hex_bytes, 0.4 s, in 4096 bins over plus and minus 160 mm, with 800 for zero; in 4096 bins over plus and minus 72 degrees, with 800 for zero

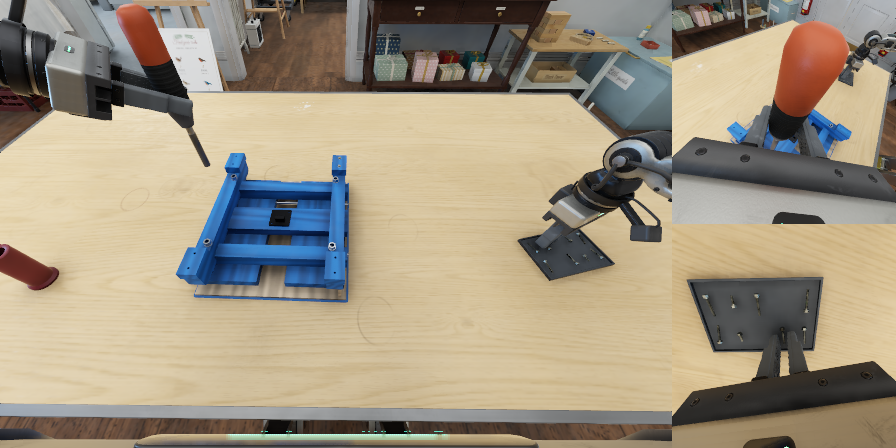R 434 440 303, 0 100 0, -90 0 -43, 12. L -220 180 363, 76 50 42, 49 0 -87, 36. Base. Head 0 52. Camera 460, 0 79 61, 100 0 0

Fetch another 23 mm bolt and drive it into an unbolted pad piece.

80C7FE85B7FF80180AE4D800800800800800800C2F800800800800800
